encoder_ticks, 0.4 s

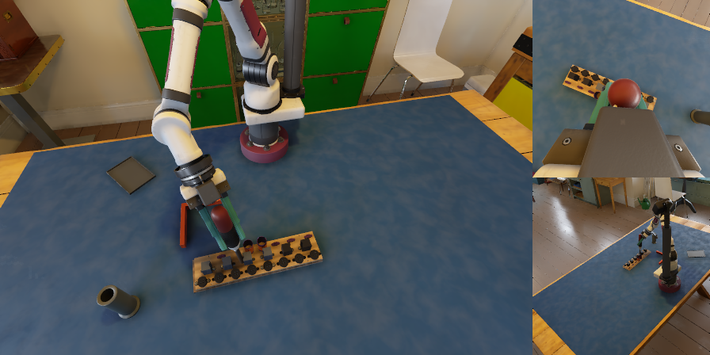R joints 34 24 116 49 41 -113, 417 -137 156, 52 25 -82, 35 -93 -7, 30. Camera 654 -95 614, -63 9 -77, 18 98 -3
2439,2324,3370,2600,2519,765,30

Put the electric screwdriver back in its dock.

2574,2421,3311,2612,2738,588,1
